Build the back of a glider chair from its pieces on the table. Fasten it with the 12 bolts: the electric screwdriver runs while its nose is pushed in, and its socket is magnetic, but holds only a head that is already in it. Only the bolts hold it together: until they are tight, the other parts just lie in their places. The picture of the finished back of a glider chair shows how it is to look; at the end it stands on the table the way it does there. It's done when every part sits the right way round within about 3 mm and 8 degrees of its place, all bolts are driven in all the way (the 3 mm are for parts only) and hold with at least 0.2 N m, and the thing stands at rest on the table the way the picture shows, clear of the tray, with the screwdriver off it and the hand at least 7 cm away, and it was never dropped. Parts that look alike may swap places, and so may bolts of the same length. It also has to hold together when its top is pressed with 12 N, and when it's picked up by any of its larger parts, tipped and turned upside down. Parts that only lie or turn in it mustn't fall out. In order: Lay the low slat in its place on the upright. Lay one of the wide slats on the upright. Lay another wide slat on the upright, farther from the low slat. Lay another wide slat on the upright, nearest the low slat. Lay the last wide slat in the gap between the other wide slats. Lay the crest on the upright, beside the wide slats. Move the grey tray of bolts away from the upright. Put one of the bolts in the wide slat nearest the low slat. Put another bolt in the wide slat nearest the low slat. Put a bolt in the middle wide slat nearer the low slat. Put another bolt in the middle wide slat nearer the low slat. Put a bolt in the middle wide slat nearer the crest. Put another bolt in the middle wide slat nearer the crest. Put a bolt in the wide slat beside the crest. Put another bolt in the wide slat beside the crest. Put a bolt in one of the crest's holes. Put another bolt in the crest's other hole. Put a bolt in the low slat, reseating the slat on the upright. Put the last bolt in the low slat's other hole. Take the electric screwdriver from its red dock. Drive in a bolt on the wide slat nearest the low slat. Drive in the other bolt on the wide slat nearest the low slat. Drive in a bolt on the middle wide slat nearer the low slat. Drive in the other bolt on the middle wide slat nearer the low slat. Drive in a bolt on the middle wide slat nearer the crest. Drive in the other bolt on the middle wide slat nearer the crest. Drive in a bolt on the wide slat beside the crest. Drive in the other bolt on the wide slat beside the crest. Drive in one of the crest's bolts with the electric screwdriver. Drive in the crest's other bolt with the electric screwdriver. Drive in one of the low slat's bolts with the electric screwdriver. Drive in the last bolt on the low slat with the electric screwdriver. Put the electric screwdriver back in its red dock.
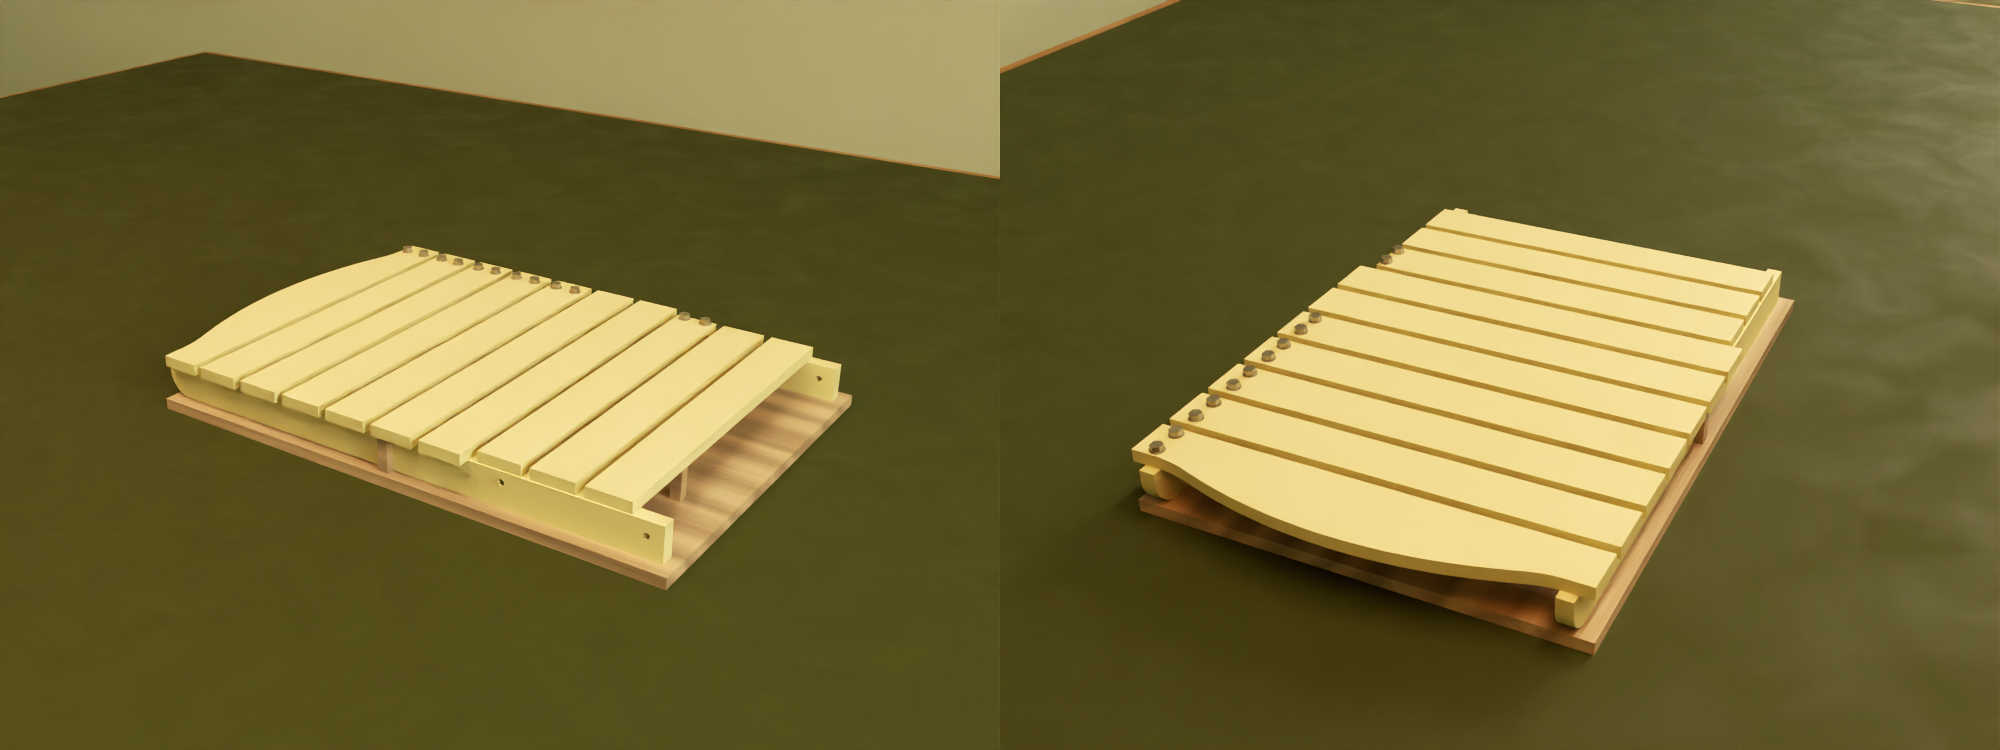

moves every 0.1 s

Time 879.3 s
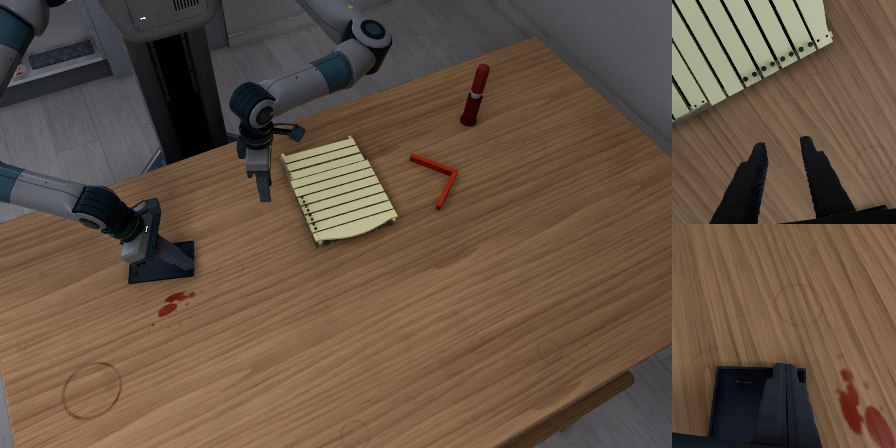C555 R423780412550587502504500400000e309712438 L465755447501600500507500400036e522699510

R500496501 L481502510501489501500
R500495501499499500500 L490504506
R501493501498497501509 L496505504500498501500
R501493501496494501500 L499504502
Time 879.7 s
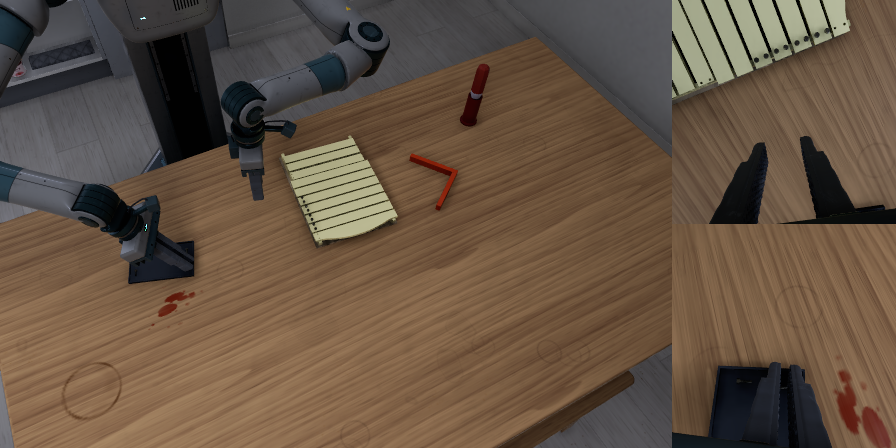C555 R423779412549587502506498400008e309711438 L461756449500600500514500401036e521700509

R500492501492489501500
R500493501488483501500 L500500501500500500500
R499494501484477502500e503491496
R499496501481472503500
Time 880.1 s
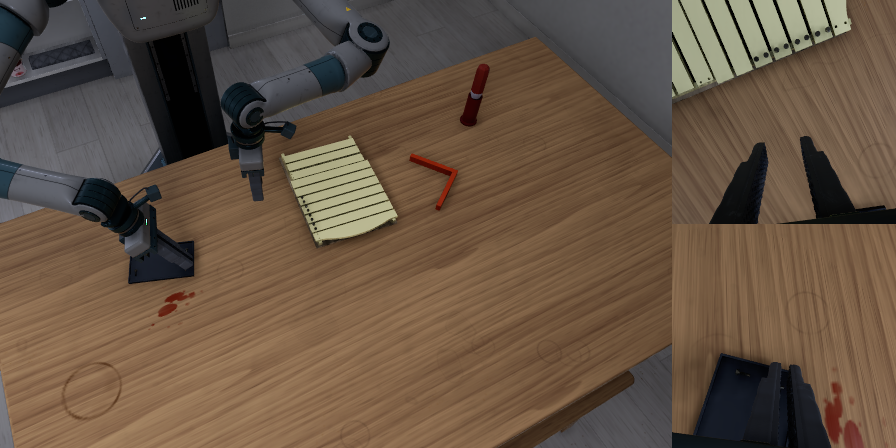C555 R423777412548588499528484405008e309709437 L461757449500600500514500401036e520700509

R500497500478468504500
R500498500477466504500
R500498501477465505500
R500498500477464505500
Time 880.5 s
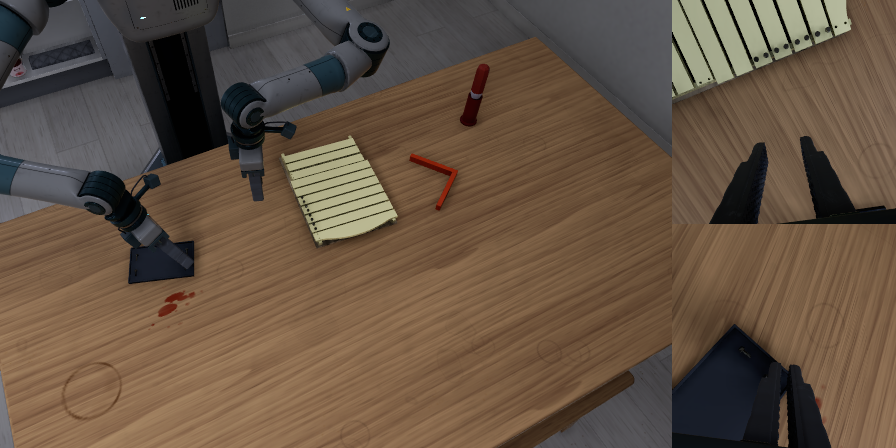C555 R422776412545589494565463433008e310706436 L461757449500600500514500401036e520700509

R500498500477464506500e506490494
R500499500478464507500
R500498500478464507500
R500498500479464508500
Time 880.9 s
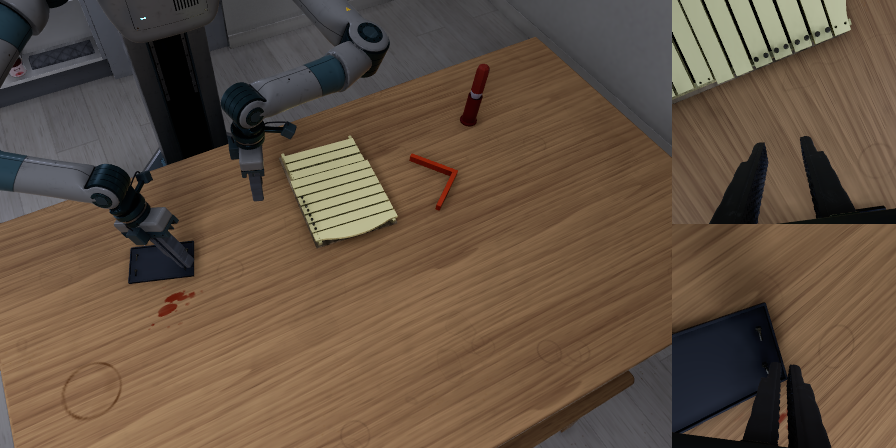C555 R422776411541590488588457480008e311703434 L461757449500600500514500401036e520700509

R500499500479464508500
R500499500479464509500e509489494
R499498500480464510500
R499498500480464510500
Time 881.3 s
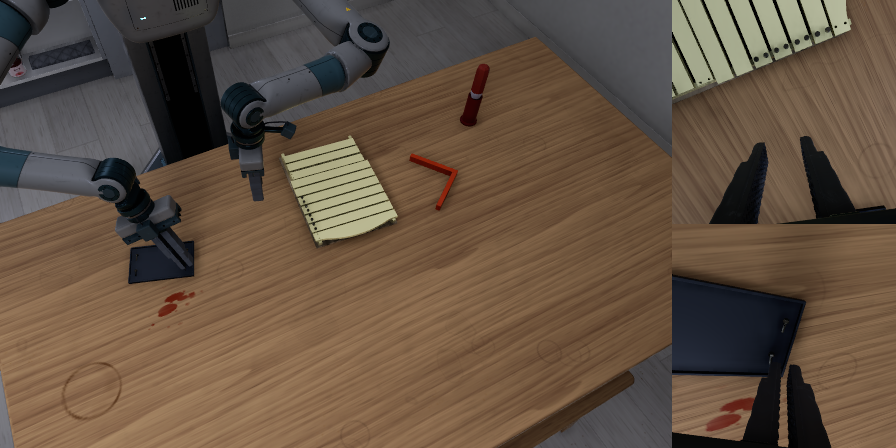C555 R422776411538591482590469531008e314699432 L461757449500600500514500401036e520700509

R499498501481464511500
R499499501481463511500
R499499500481463512500e511486494
R499499500482464513500
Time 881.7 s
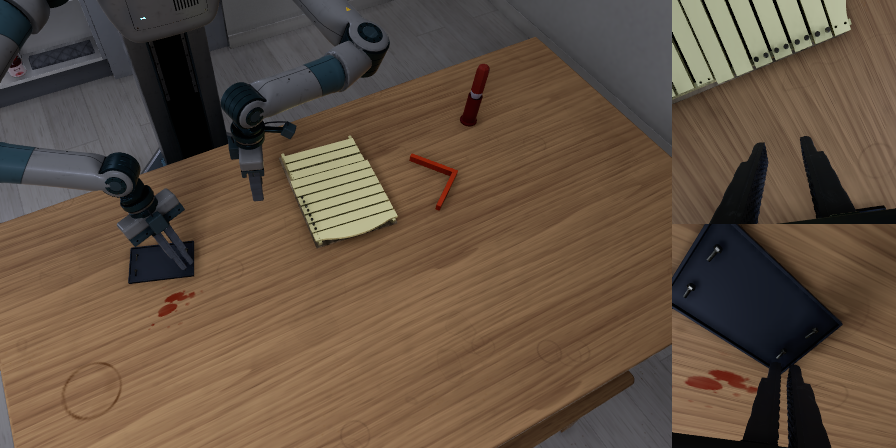C555 R422776410534591477568493573008e316695431 L461757449500600500514500401036e520700509

R499498500482464513500
R499499501483464514500
R499500501483463514500
R499500501484463515500e515485494
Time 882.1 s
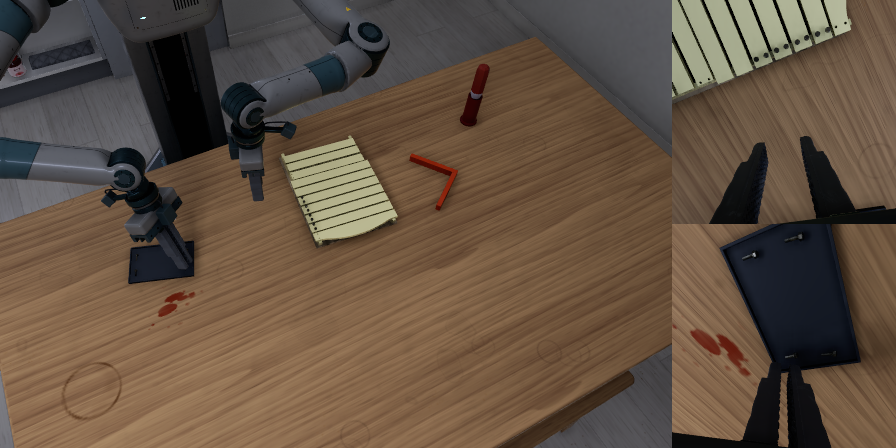C555 R421776410530591472527520594008e320690429 L461757449500600500514500401036e520700509

R499499500484464516500
R500499500485464516500
R499499500485464517500
R499499501486464517500e519482495
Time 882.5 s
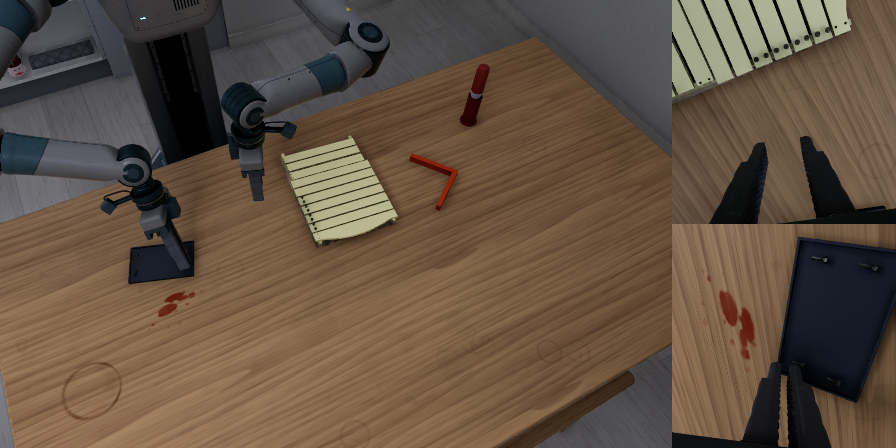C555 R421776410525591467478539590008e324685427 L461757449500600500514500401036e520700509

R499499501486464518500
R500499500486464518500
R500500500487464519500
R499500500487464520500e524481496
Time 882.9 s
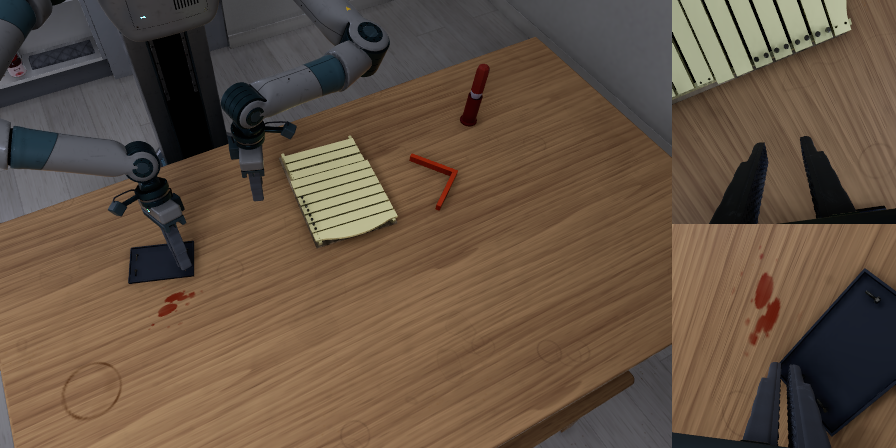C555 R421777409521590462434542562008e331678425 L461757449500600500514500401036e520700509

R499500500488464520500
R499500501488465520500
R499499500489465521500e523486498
R499500501489466521500e520492499
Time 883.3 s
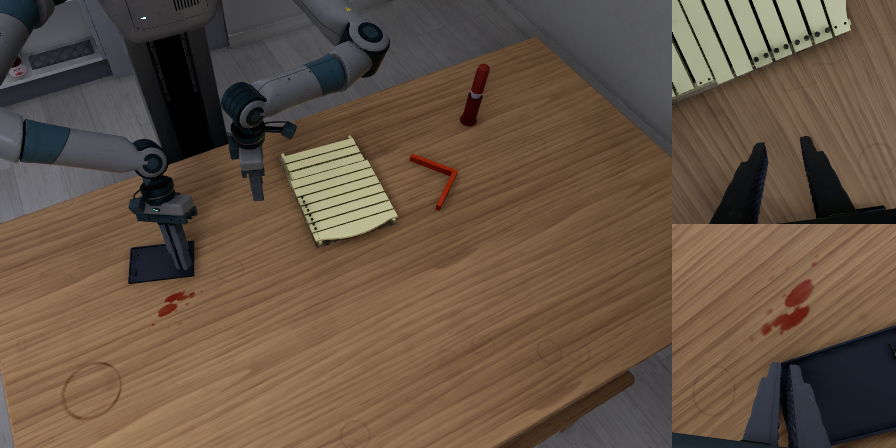C555 R421777409516589457406527520008e339672424 L461757449500600500514500401036e520700509

R499500500490467521500e516498499
R499502500492471518500e511505500
R499500499493476516500
R499500500495482512500e508502500
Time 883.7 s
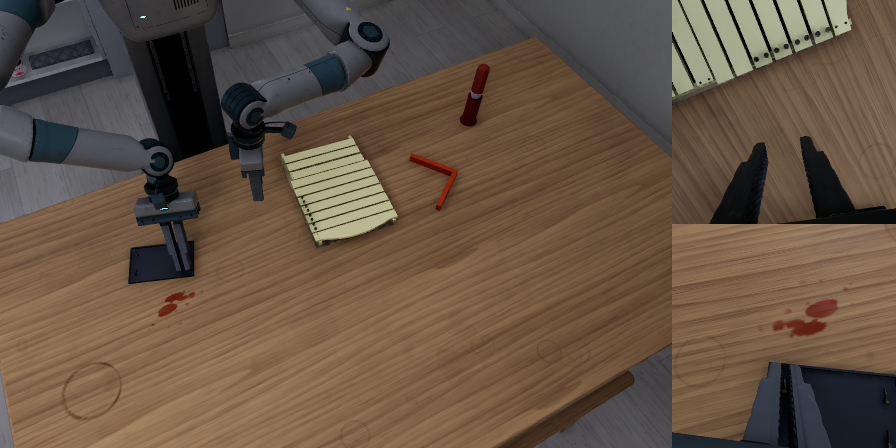C555 R420778409513587453401506484008e343671424 L461757449500600500514500401036e520700509

R500498501496488508500
R499499501498494504500e501505500
R500499501499497502500
hold
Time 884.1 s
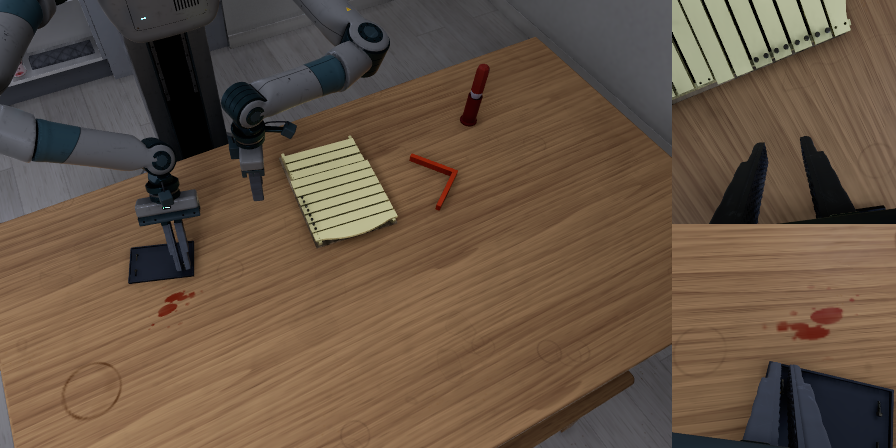C555 R420778409512587452403500476008e344672424 L461757449500600500514500401036e521700509

hold
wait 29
R500500501500499500500
R500502501500498500500
R500504500500497500500
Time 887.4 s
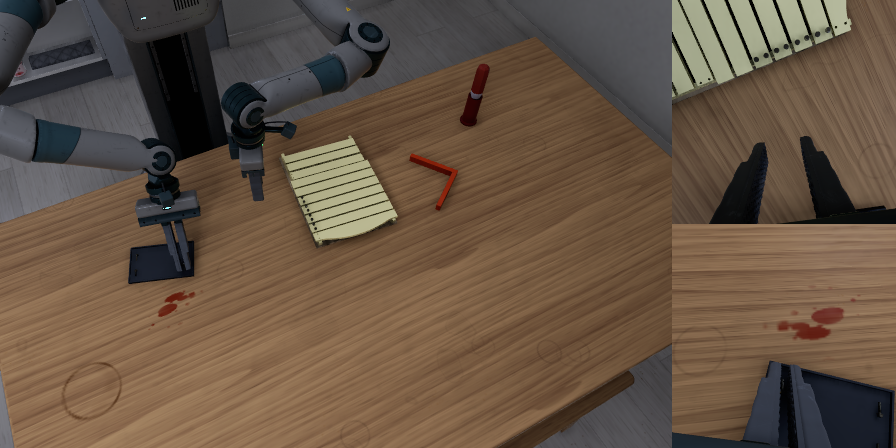C555 R420778409512587452403500475008e344672424 L461757449500600500514500401036e520700509

R500505499500496500500
R501504499
R501503500499498500500
R501502501
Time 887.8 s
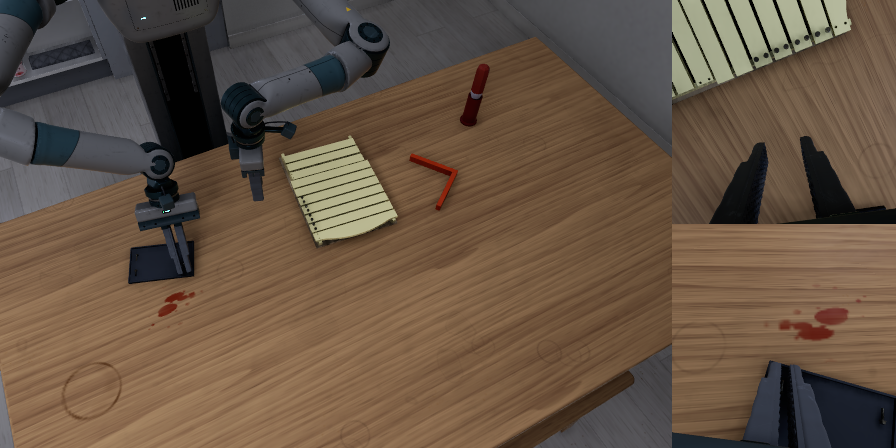C555 R420780408514587452404500471008e343673424 L461757449500600500514500401036e520700509

R501502501500499500500
hold
R500500501500500500497
hold
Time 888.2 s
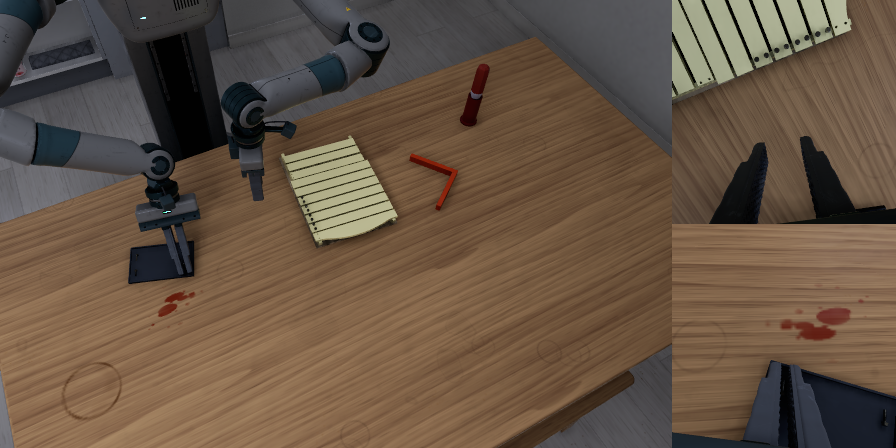C555 R421780408514587452404500471002e343673424 L461757449500600500514500401036e520700509

R500500501500500500497
hold
hold
hold
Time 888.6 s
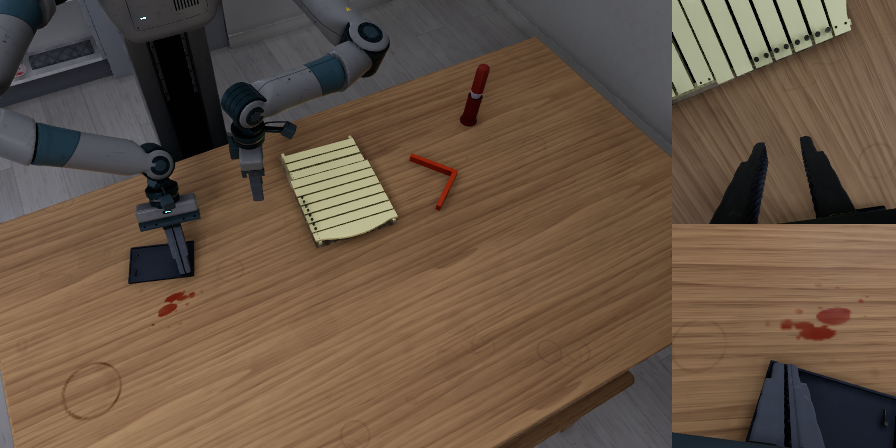C555 R421780408514587452404500470002e343673424 L461757449500600500514500401036e520700509

hold
R500498501
R499496501
R500493501500500499500
R501489501500501498500
R503487504502504496500
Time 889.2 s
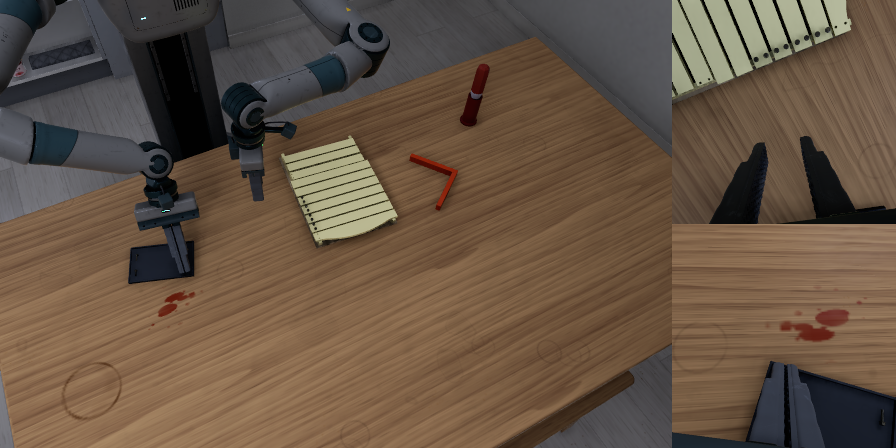C555 R421779408515587453404501471002e342672424 L461757449500600500514500401036e521700509

R505486507504506493500
R508488512507510488500
R511489516510514483500
R514492520513518479500
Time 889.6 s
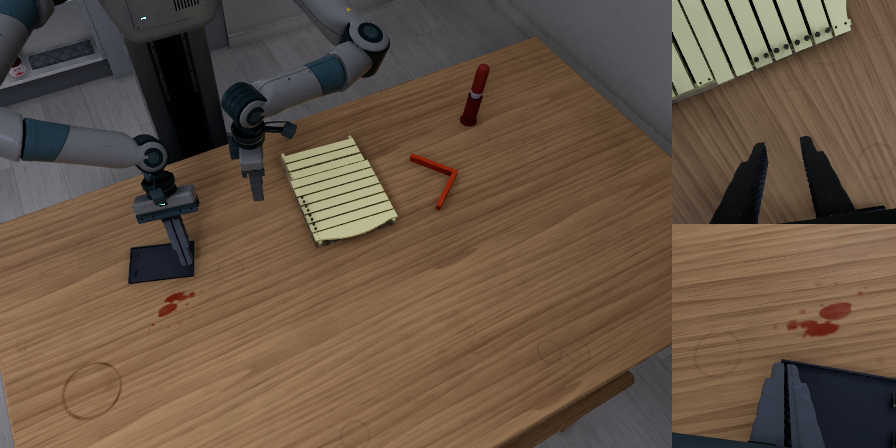C555 R423775412521588457403515483002e337673425 L461757449500600500514500401036e521700509

R517492523516521477500
R519494526519522476500e477521504
R520493526520523476500
R520493526522523476500
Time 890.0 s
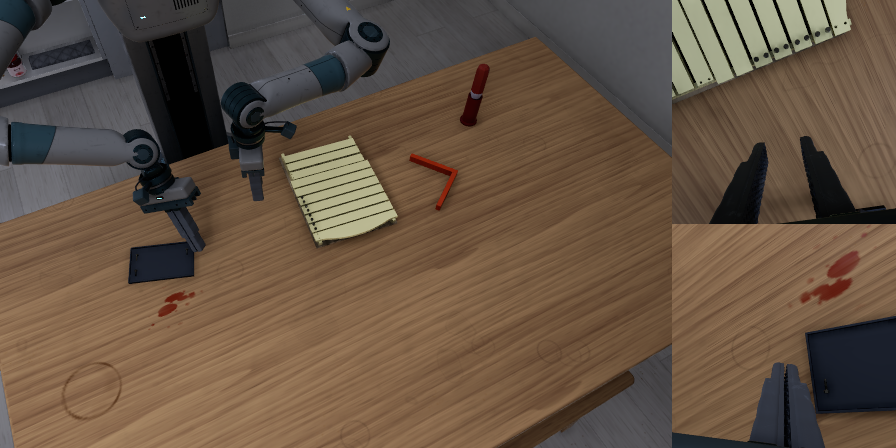C555 R430772420536588469411542515002e328680426 L461757449500600500514500401036e520700509

R519494527523523477500
R519494526525522479500
R519493525526522480500
R520493525527521481500e487523507
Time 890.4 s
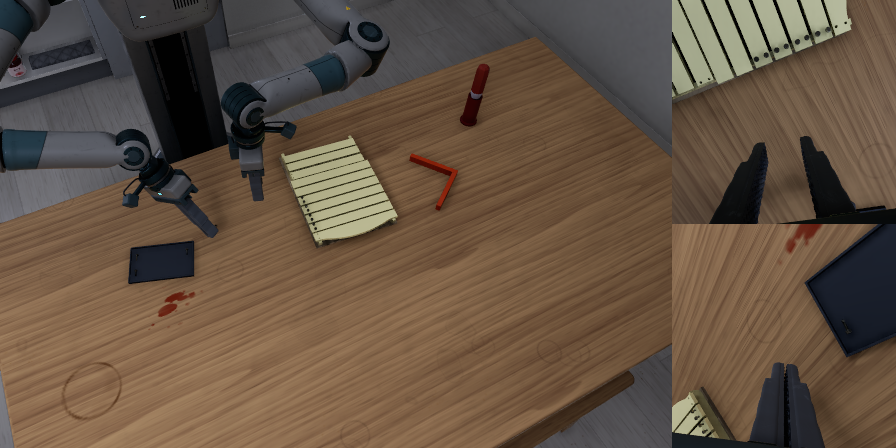C555 R437770429552583482434553553002e321690429 L461757449500600500514500401036e520700509

R519493526528521482500
R519493527530520484500
R519493527531519485500
R519493526531518486500
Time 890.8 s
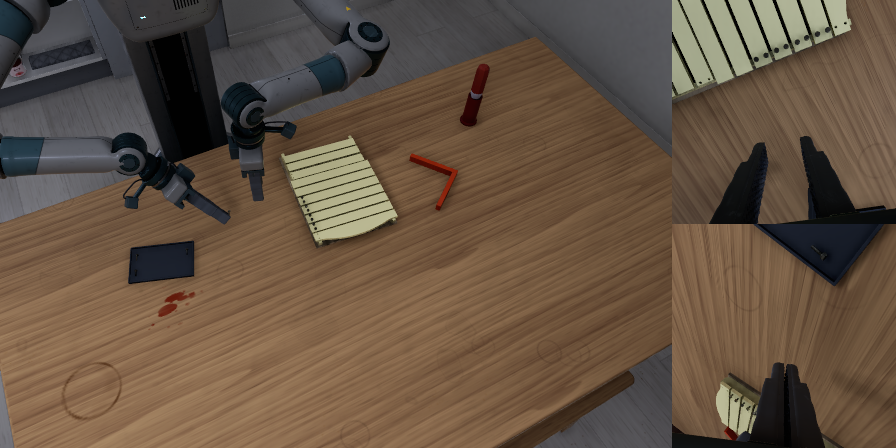C555 R443768438566575496461538584002e317698431 L461757449500600500514500401036e520700509

R519493525530517488500
R521493522527514490500e503519505
R523493520523511492500
R522495516517508494500
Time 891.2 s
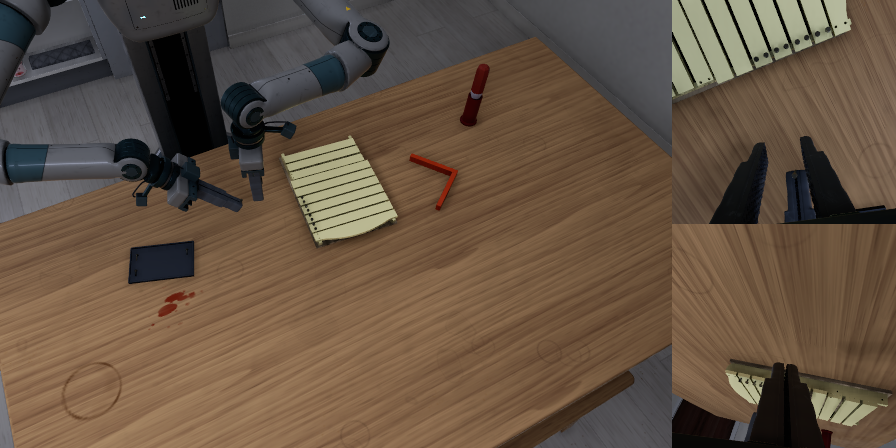C555 R451766446575565507482510598002e317706434 L461757449500600500514500401036e520700509

R521496512511505496500
R516498508506503498500
R512498505
R507498503
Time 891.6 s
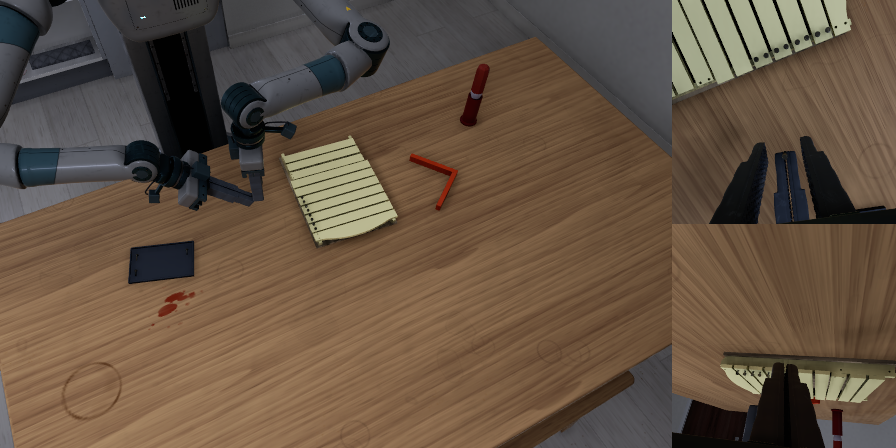C555 R457765449578562510487500599002e321710434 L461757449500600500514500401036e520700509

hold
R501499501
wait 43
L500499502500500500493
L500500501
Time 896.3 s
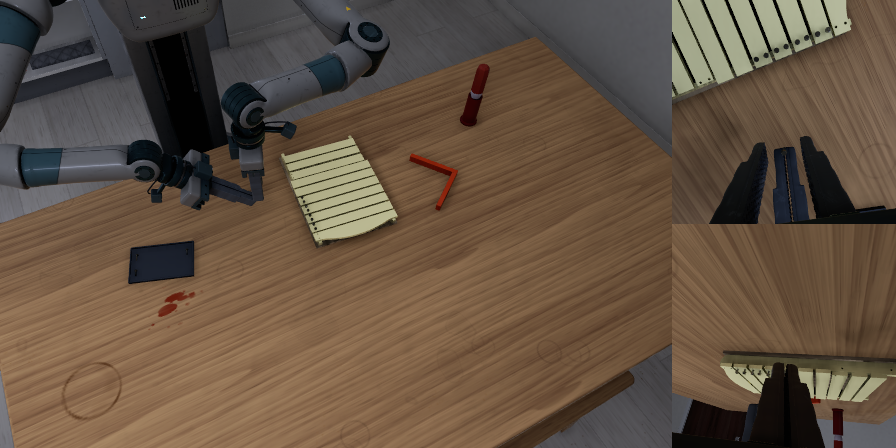C555 R458765449578562510487500599002e322710434 L461757449500600500514500401036e520700509

L500502501
L500504501500500500493
L500506501
L500507501500500500493
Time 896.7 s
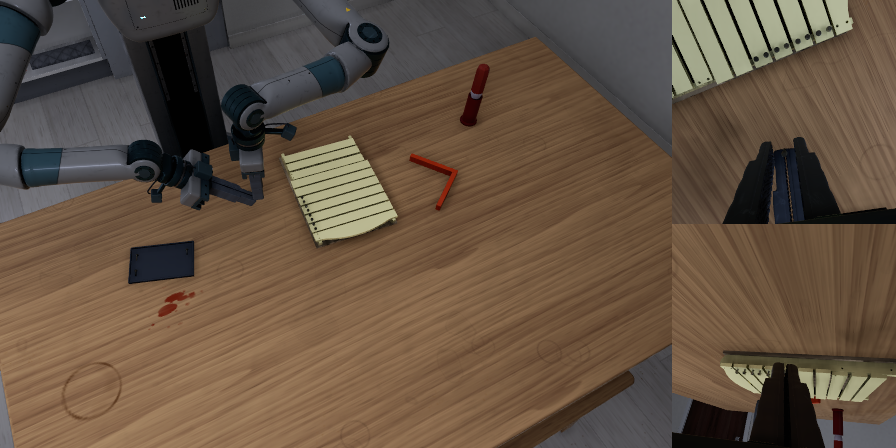C555 R458765449578562510487500599002e322710434 L461758449500600501514501401022e520701509

L500506502
L499505502
L499503501
L500502501
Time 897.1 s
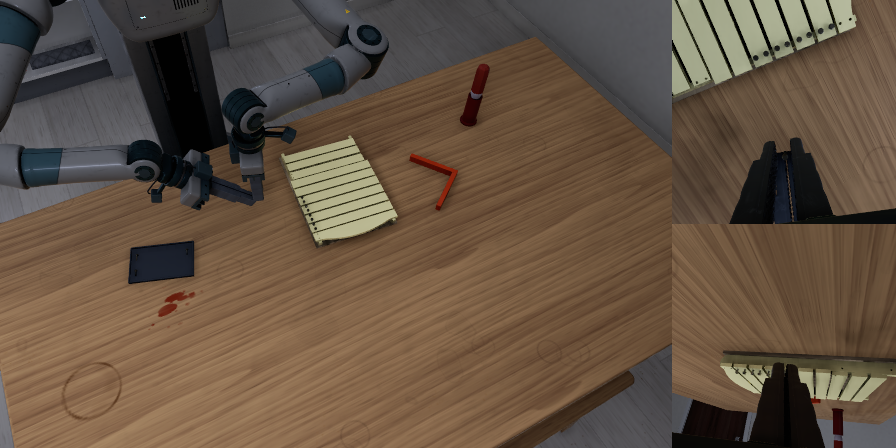C555 R458765449578562510487500599002e322710434 L461761449500600501514501401015e520702509

hold
L500500501499500500503
L500499501499500500494
hold
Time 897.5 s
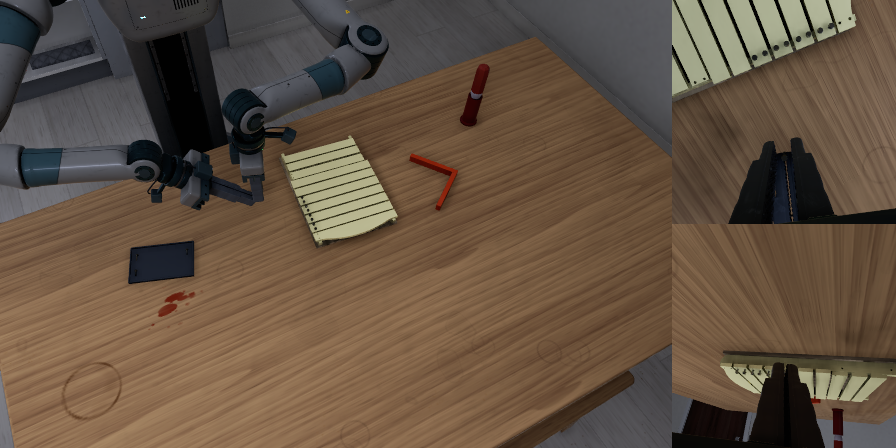C555 R458765449578562510487500599002e322710434 L461761449500600500514500401008e520702510

L500499502500500500497
hold
hold
L500499501
L500499501500500500497
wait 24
